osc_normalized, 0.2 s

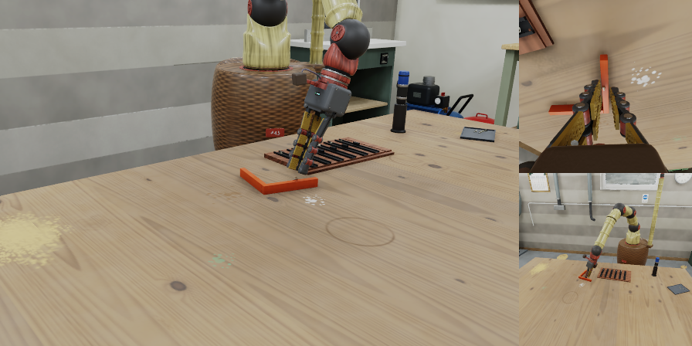R 749 -55 57, 9 -36 -93, 97 26 0, 15. Base. Camera 1772 -334 389, -93 17 -32, 17 98 2

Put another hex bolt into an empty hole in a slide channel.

[-0.003, 0.022, -0.006, -0.189, -0.051, 0.004, 0.78, 0.000, 0.000, 0.000]
